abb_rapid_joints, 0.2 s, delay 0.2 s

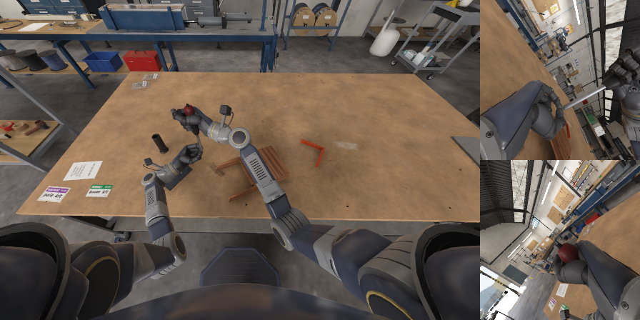R joints -26 32 -5 78 70 -38 28, 507 224 348, -23 97 2, 97 23 6, 0, tips 35 65 102, 20 38 68, 5 37 68, -9 32 64, -22 31 61. L joints 7 16 23 59 95 -83 -10, 520 152 167, 0 -98 20, -100 0 0, 0, tips 17 -41 106, 19 -53 108, 6 -45 63, -10 -43 56, -22 -42 51. Torso joints 608. Base. Head 0 55. Camera 106 1 698, 57 0 -82, 0 -100 0
T_ROB_R: MoveAbsJ [-26.4,32.1,-5.1,78.0,70.0,-37.5,27.7], vmax, fine, tool0;
T_ROB_R: g_MoveTo 0.0;
T_ROB_R: Set_thumb [34.8,65.2,102.1];
T_ROB_R: Set_index [20.0,38.3,67.9];
T_ROB_R: Set_middle [5.4,36.7,67.9];
T_ROB_R: Set_ring [-9.0,32.1,63.7];
T_ROB_R: Set_little [-21.8,30.7,61.1];
T_ROB_L: MoveAbsJ [7.4,16.1,23.4,59.4,95.2,-83.4,-10.2], vmax, fine, tool0;
T_ROB_L: g_MoveTo 0.0;
T_ROB_L: Set_thumb [17.2,-41.5,106.1];
T_ROB_L: Set_index [19.3,-53.2,107.9];
T_ROB_L: Set_middle [6.4,-44.9,62.6];
T_ROB_L: Set_ring [-10.5,-43.0,55.8];
T_ROB_L: Set_little [-21.9,-42.2,50.9];
Set_torso [608.0];
Set_base [0.0,0.0,0.0];
Set_head [-0.1,54.9];

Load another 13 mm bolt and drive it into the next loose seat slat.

T_ROB_R: MoveAbsJ [-26.7,31.4,-5.0,77.1,72.2,-36.8,25.1], vmax, fine, tool0;
T_ROB_R: Set_thumb [33.7,68.5,99.5];
T_ROB_R: Set_index [21.1,46.3,54.9];
T_ROB_R: Set_middle [4.8,42.7,57.8];
T_ROB_R: Set_ring [-10.8,41.1,54.7];
T_ROB_R: Set_little [-21.8,41.7,48.1];
T_ROB_L: MoveAbsJ [7.3,16.0,23.3,59.7,95.1,-83.3,-10.0], vmax, fine, tool0;
T_ROB_L: Set_thumb [20.6,-57.4,95.2];
T_ROB_L: Set_index [22.0,-38.2,97.4];
T_ROB_L: Set_middle [6.4,-45.0,62.5];
T_ROB_L: Set_ring [-10.7,-43.1,55.6];
T_ROB_L: Set_little [-21.4,-42.3,50.8];
